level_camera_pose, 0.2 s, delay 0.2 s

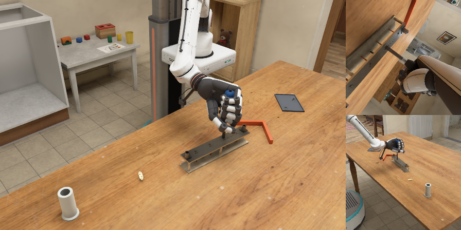R 182 558 779, 3 19 -98, 99 16 6, 0, tips 49 92 145, 29 60 90, 8 56 92, -14 51 85, -31 48 81. Base. Camera 717, 1 55 84, 100 -1 0
R545639445503519402599516506000t500500500i500500500m500500500r500500500l500500500 B500500500

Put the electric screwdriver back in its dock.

R548639444513519403598515516000i501501496m500510494r498509494l499507491
